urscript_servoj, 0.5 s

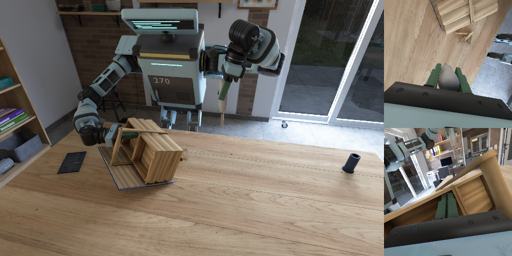R joints 81 30 -68 70 -27 68 84, 525 -32 945, -25 97 -1, 97 25 0, 2. L joints 129 55 -73 87 109 -107 -41, 510 322 1164, 4 -26 -97, -99 -16 0, 34. Torso joints 423. Base. Camera 1213 364 1468, -82 -18 -54, -21 98 0
servoj([1.4141, 0.5209, -1.1876, 1.2286, -0.4629, 1.1832, 1.4610]) # right
rq_move(250) # right
servoj([2.2480, 0.9565, -1.2784, 1.5211, 1.8993, -1.8727, -0.7099]) # left
rq_move(177) # left
set_torso([0.423])
set_base([0.000, 0.000, 0.0000])

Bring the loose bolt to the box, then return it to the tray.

servoj([1.3977, 0.5047, -1.1699, 1.1670, -0.4313, 1.2264, 1.4438]) # right
rq_move(244) # right
servoj([2.2491, 0.9571, -1.2772, 1.5203, 1.9027, -1.8751, -0.7103]) # left
rq_move(200) # left
